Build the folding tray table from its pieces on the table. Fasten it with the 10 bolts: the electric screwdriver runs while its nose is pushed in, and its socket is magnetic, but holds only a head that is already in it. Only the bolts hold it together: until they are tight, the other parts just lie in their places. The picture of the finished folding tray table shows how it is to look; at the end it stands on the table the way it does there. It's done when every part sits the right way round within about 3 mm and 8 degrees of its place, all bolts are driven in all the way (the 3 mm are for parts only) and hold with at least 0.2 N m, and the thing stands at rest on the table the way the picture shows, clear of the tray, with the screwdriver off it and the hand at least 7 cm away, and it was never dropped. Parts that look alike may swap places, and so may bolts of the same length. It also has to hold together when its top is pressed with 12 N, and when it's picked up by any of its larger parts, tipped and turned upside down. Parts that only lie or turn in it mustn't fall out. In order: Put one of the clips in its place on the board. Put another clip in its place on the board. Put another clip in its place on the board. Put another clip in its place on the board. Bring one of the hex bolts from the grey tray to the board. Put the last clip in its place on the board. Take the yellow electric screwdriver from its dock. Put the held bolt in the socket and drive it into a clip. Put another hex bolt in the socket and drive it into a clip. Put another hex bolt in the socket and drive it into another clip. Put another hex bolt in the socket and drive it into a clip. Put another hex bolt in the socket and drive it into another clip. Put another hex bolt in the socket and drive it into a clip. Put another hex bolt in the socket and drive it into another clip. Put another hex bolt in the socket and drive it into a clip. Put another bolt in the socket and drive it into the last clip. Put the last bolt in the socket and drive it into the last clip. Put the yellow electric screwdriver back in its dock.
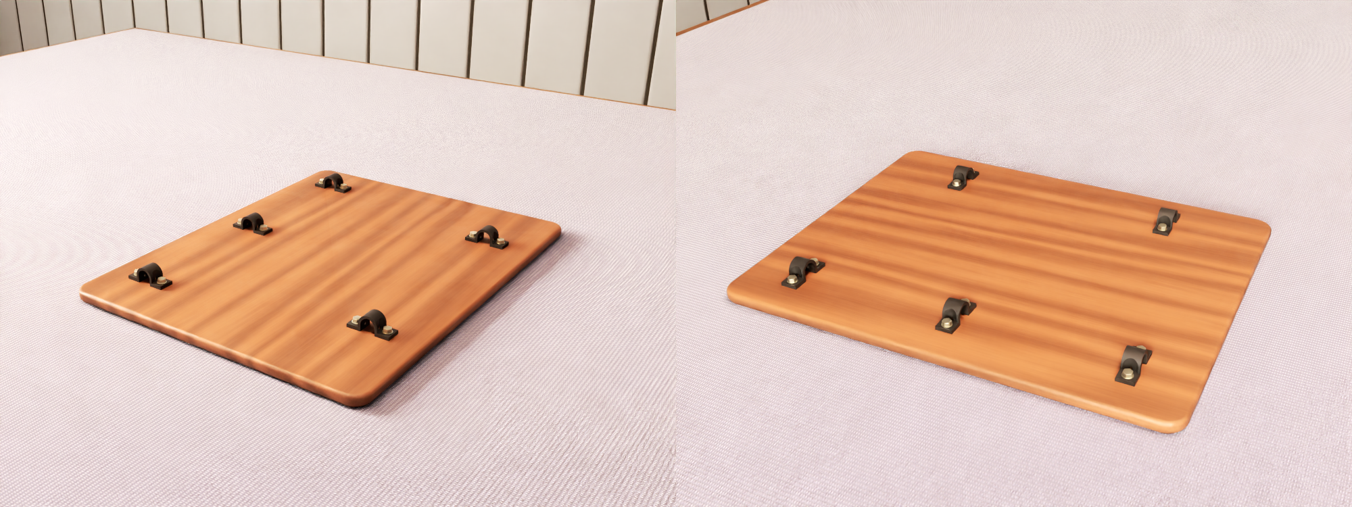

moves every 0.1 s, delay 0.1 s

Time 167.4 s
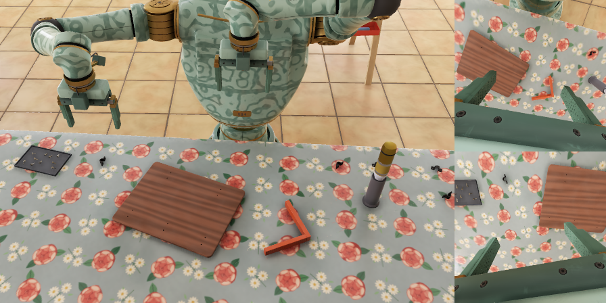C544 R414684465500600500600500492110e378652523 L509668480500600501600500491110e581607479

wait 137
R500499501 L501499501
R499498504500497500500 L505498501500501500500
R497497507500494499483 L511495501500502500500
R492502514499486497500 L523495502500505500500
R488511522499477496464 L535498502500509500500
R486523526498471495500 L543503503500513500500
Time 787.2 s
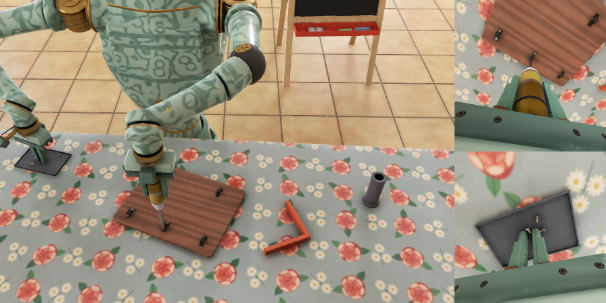C544 R352749498500600500409500541009e311664550 L455709429500600499600500491037e511645475

hold
hold
hold
hold
hold
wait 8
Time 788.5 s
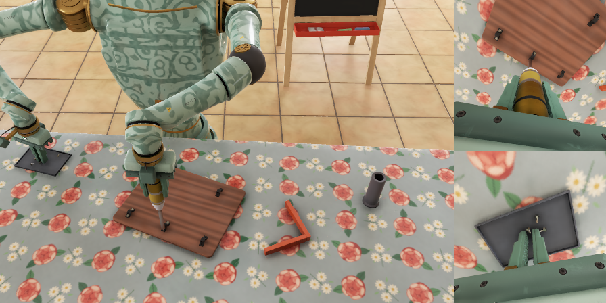C544 R352749498500600500409500541009e311664550 L455709429500600499600500491037e511645475

hold
hold
hold
hold
hold
hold
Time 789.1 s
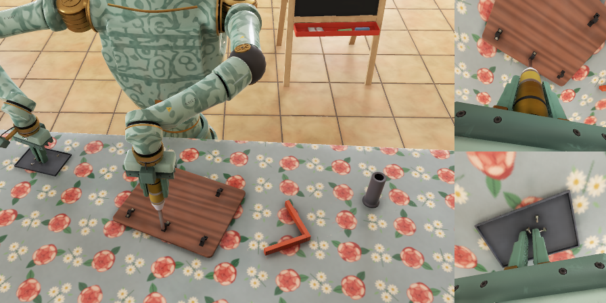C544 R352749498500600500409500541009e311664550 L455709429500600499600500491037e511645475

hold
hold
hold
hold
hold
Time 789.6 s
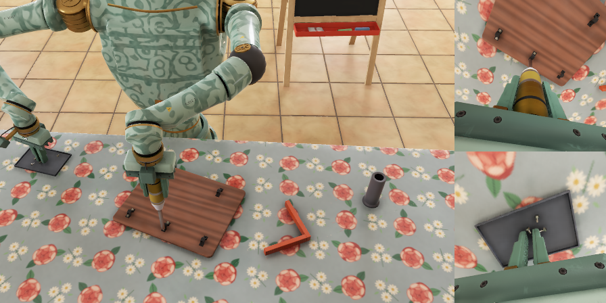C544 R352749498500600500409500541009e311664550 L455709429500600499600500491037e511645475

hold
hold
hold
hold
hold
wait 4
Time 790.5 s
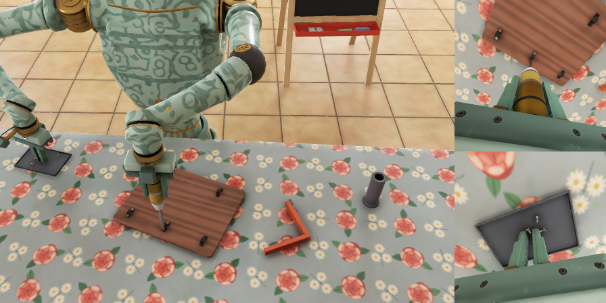C544 R352749498500600500409500541009e311664550 L455709429500600499600500491037e511645475

hold
hold
R500500500500500500490
L500497501
L500496501
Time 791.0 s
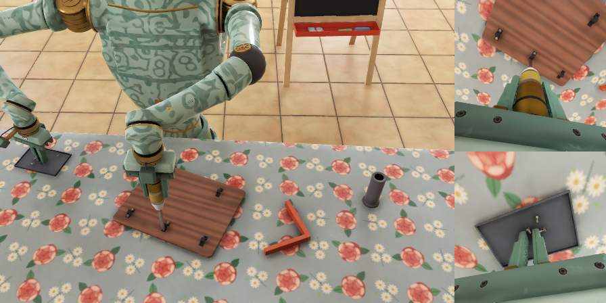C544 R352749498500600500409500541004e311664550 L455709429500600499600500491037e511645475

L501495501
R500500501
hold
hold
L500499501
hold
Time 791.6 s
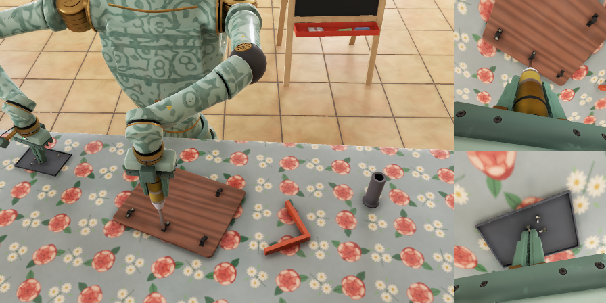C544 R352749498500600500409500541001e311664550 L455708429500600499600500491037e511645475

hold
L500499501
hold
hold
L500499501
hold
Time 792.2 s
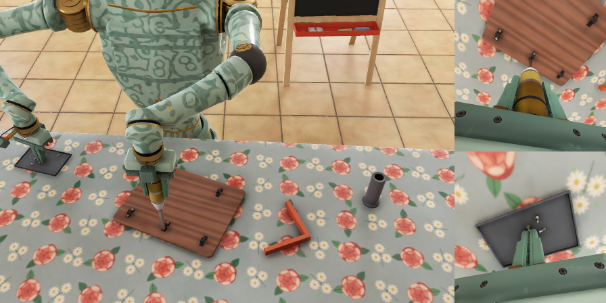C544 R352749498500600500409500541001e311664550 L455709429500600499600500491037e511645475

L500500501
hold
hold
hold
hold
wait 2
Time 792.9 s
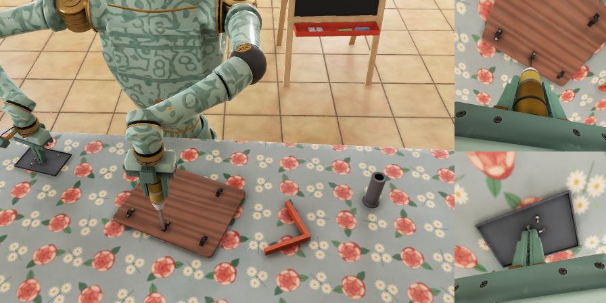C544 R352749498500600500409500541001e311664550 L455709429500600499600500491037e511645475

hold
hold
hold
hold
hold
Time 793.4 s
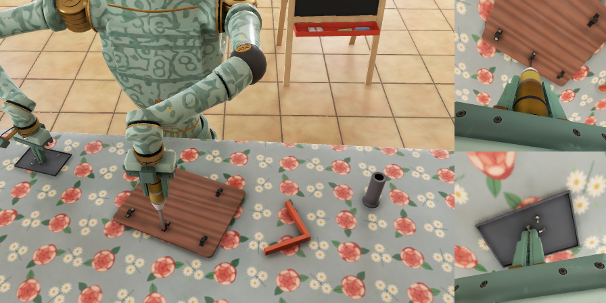C544 R352749498500600500409500541001e311664550 L455709429500600499600500491037e511645475

hold
hold
hold
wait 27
R500499501
R500496501
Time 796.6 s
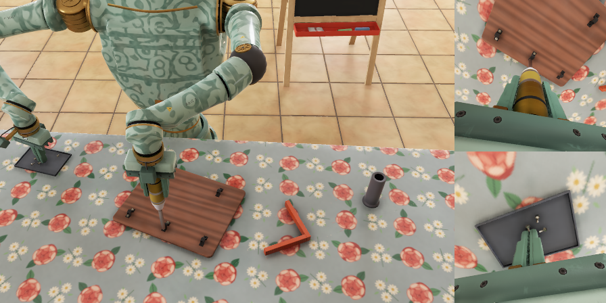C544 R352749498500600500409500541001e311664550 L455709429500600499600500491037e511645475

R501491501
R505482499499498499500 L500499501
R511475497499494498500
R522472494497488496500 L500500501
R533473491495482494500
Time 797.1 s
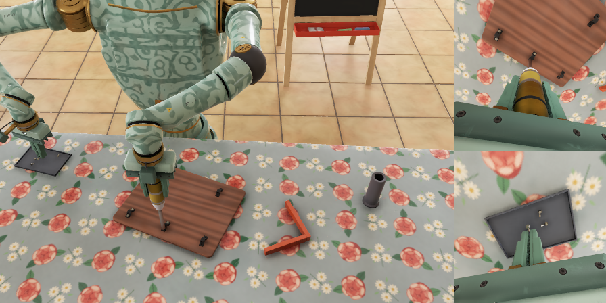C544 R353744497501600499408501539001e311662551 L455709429500600499600500491037e511645475

R543478488493477492500e503497483
R548483485492475491500
R551487484491474492500 L501500500
R552490485490474492500
R552492485488474492500
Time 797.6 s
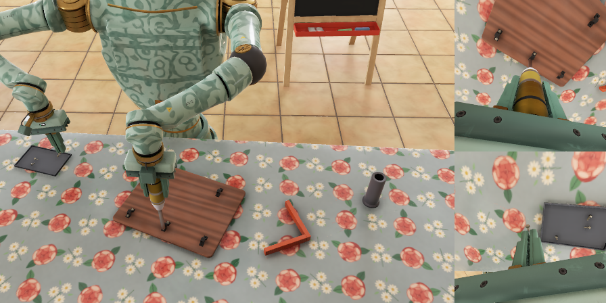C544 R376732490517598490401516496001e313662541 L455709429500600499600500491037e511646475

R552494485487475493500
R552496485486476494500
R552497485486476494500
R552498485485476494500
R552501485484476495500
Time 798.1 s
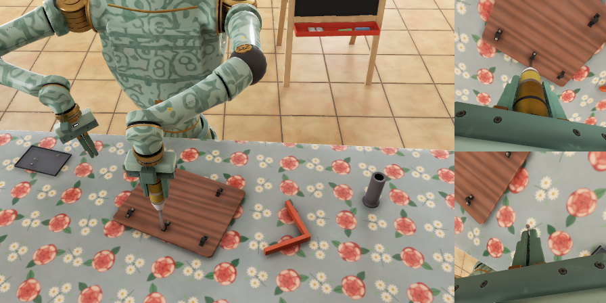C544 R404729482534592479417520448001e320668525 L455709429500600499600500491037e511646475

R551503484483477495500
R551505484483479496500
R549509485485484497500e530519476
R546514486489489498500
R539519487494494498500
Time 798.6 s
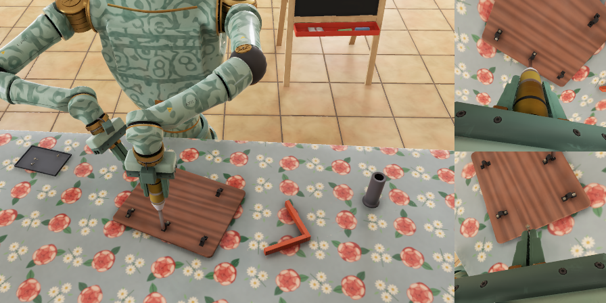C544 R431731473550582471445504417001e334678510 L455709429500600499600500491037e511646475

R530523490497497499500
R518524494
R509523497
R503518499
R500513500
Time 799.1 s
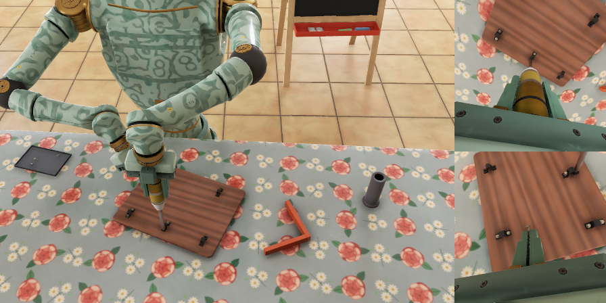C544 R444742468553580470450500413001e347687504 L455709429500600499600500491037e511646475

R499508500
R500505501
R500503501
hold
hold
